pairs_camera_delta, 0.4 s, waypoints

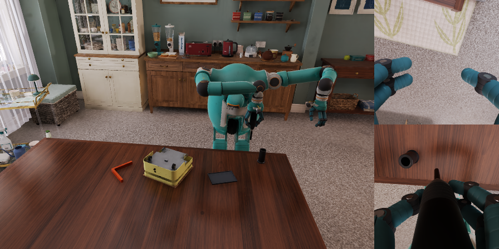R 389 -1 1461, -2 88 47, -100 -1 -3, 21, tips 0 -19 146, 12 22 146, -12 16 147. L 755 -12 1458, -1 89 46, -8 -46 89, 60, tips 0 39 138, 12 -38 138, -12 -38 138. Base. Camera 922, 1 -89 -46

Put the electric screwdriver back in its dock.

R: position x=+0 y=-1 z=+0 rotation rx=-0.1 ry=+0.0 rz=+0.0 grip=-15 thumb thumb_x=+0 thumb_y=+30 thumb_z=-15 index index_x=+0 index_y=-30 index_z=-15 middle middle_x=+0 middle_y=-18 middle_z=-7 | L: position x=+0 y=+0 z=+0 rotation rx=+0.0 ry=+0.0 rz=+0.0 thumb thumb_x=+0 thumb_y=-1 thumb_z=-1 index index_x=+0 index_y=+0 index_z=+0 middle middle_x=+0 middle_y=+0 middle_z=+0 | base forward=-3 left=+58 turn_left=+0.0
